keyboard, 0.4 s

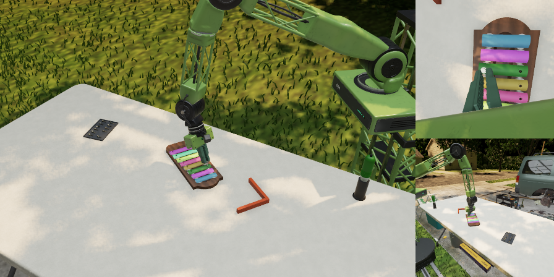R 4 1091 1329, 26 93 -25, -71 2 -70, 8. Base. Camera 1123, 1 59 81, 100 -1 0

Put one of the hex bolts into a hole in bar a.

> a2 f1 s1 x7
